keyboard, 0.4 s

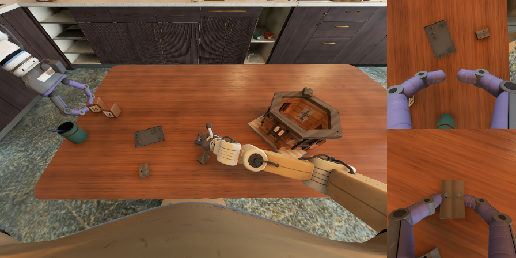R 49 543 327, -27 71 66, 93 0 38, 27, tips 0 -21 146, 0 23 146. L -343 314 304, 42 91 0, -1 0 -100, 15, tips 0 16 130, 0 -16 131. Base. Head 0 55. Camera 574, 0 82 57, 100 0 0

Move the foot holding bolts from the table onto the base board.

R> d6 r49 w27 i3 q4 j1 x15
